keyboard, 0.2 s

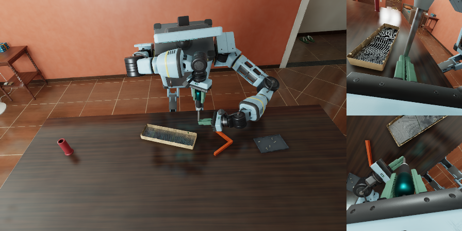R 79 647 779, 0 100 -1, -82 0 58, 34. L 91 814 777, -93 27 26, 27 0 96, 2. Base. Camera 887, -6 69 72, 100 8 0

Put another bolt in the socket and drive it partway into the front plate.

R> r1 x14 L> x1
